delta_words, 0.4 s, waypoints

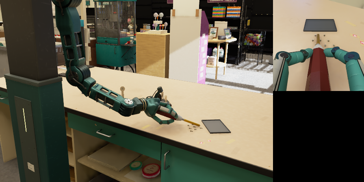R 171 488 1213, 89 45 4, -18 44 -88, 24, tips 0 -21 151, 18 11 151, -16 9 151. Base. Camera 543, 0 28 96, 100 1 0

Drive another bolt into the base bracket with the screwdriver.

R left 22 up 2 away 8 close 15t499526486i483477487m519478484 B500500500
